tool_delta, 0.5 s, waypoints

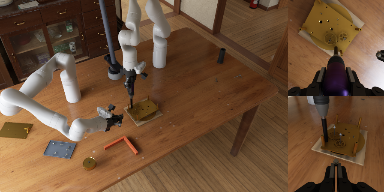R -135 1107 992, 54 49 69, 79 0 -61, 3. L -73 999 1125, -1 100 -1, -37 -2 -93, 33. Camera 1194, 0 69 72, 100 0 0

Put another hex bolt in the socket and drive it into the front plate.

R500500500500500500497 L499497511501500500467
